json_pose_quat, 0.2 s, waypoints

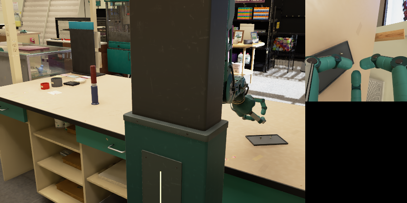R 559 -15 101, 63 -54 -56, -20 -81 55, 16, tips 0 -17 136, 14 8 136, -14 8 136. Base. Camera -713 -377 543, 77 57 -28, 60 -80 -1
{"arm": {"position": [0.559, -0.015, 0.101], "rotation": [0.310, 0.882, 0.009, 0.355], "gripper": 0.016, "thumb": [0.000, -0.017, 0.136], "index": [0.014, 0.008, 0.136], "middle": [-0.014, 0.008, 0.136]}, "base": [0.000, 0.000, 0.000]}

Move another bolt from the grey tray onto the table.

{"arm": {"position": [0.559, -0.016, 0.094], "rotation": [0.264, 0.908, -0.119, 0.303], "gripper": 0.017}}
